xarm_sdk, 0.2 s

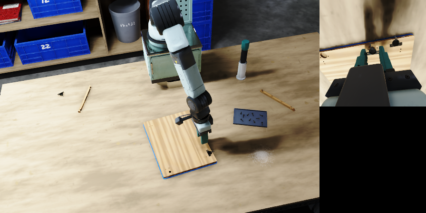R 469 29 44, 0 8 -100, 99 12 1, 33. Camera 1352 -247 1173, -70 9 -71, 18 98 -6
arm.set_servo_cartesian([469.4, 29.5, 44.2, 179.7, -4.9, 96.7])
arm.set_gripper_position(295)

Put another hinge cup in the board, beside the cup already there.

arm.set_servo_cartesian([470.5, 15.0, 52.3, 179.8, -3.8, 96.7])
arm.set_gripper_position(206)
